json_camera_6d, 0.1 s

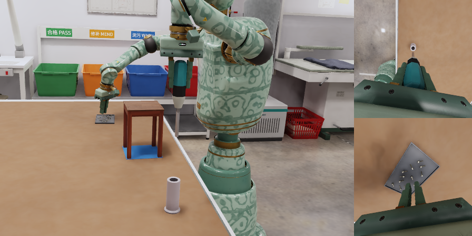R -378 -37 1968, -20 91 37, -53 22 -82, 10. L 7 -93 1036, -5 96 28, -100 -3 -9, 34. Base. Camera 588, 5 -96 -28
{"right": {"position": [-0.378, -0.037, 1.968], "rotation": [0.822, 0.360, -0.440, -0.533, 0.217, -0.818], "gripper": 0.010}, "left": {"position": [0.007, -0.093, 1.036], "rotation": [0.081, 0.284, -0.956, -0.995, -0.027, -0.092], "gripper": 0.034}, "base": [0.000, 0.000, 0.000]}

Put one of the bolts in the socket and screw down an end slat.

{"right": {"position": [-0.379, -0.033, 1.969], "rotation": [0.818, 0.362, -0.447, -0.540, 0.216, -0.813], "gripper": 0.010}, "left": {"position": [0.007, -0.094, 1.036], "rotation": [0.081, 0.283, -0.956, -0.995, -0.028, -0.093], "gripper": 0.000}, "base": [0.000, 0.000, 0.000]}
